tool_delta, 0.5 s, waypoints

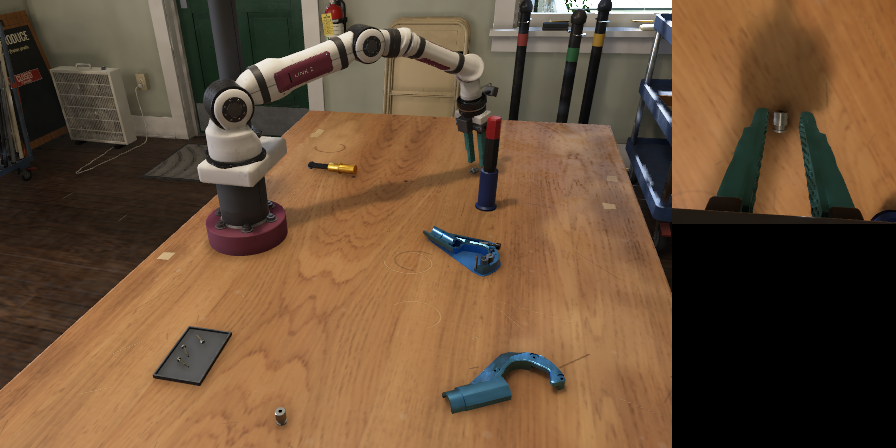R 333 543 1264, 19 97 13, 60 -1 -80, 27. Camera 581, -2 49 87, 100 5 0

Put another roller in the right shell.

R493497522500500497500
